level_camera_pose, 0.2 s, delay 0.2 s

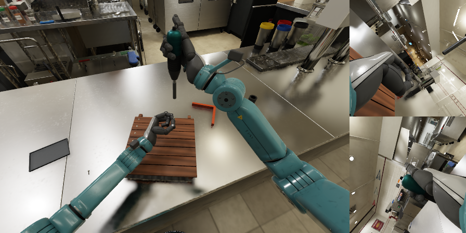R -51 141 365, -91 -40 -9, -10 1 99, 0, tips 67 96 78, 20 29 80, 5 26 66. L 6 432 372, 96 -18 21, 21 0 -98, 0, tips 18 -41 105, 19 -54 106, 7 -45 62. Base. Head 0 48. Camera 591, 0 74 67, 100 0 0
R487535341409460491490501599000t500500500i500500500m500500500 L501608343596482521521500402000t500500500i500500500m500500500 B500500500 E500500

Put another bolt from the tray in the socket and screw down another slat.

R487535341408461491490501599000t498500502i501500489m501504495 Lt500496497i501505497 B481561544
